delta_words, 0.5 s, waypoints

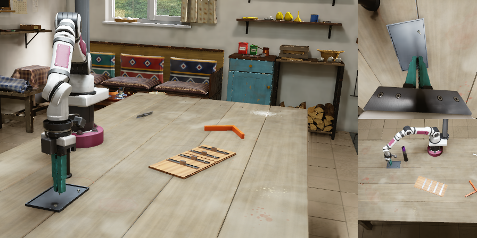R -281 441 990, 0 100 -1, 85 -1 -52, 5. Camera 1242, 1 25 97, 100 -4 0

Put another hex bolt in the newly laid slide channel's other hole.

R right 70 up 17 away 62 tipaway 1 ccw 46 tipleft 1 close 4
